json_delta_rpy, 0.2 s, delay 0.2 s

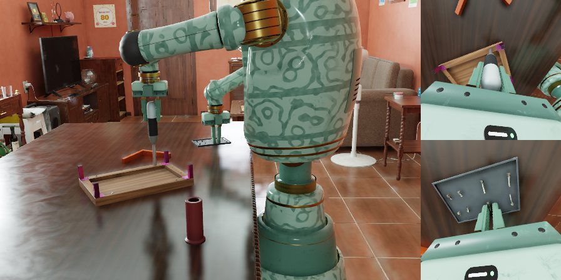R 406 -391 15, -1 1 -100, -79 -61 0, 10. L 481 8 193, 0 -1 -100, -95 -30 0, 32. Base. Camera -227 1250 483, 36 -90 -26, -93 -37 -3

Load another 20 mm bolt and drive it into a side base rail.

{"right": {"position": {"x": -0.1, "y": -0.5, "z": -0.3}, "grip": 0.04}, "left": {"grip": 0.20}}
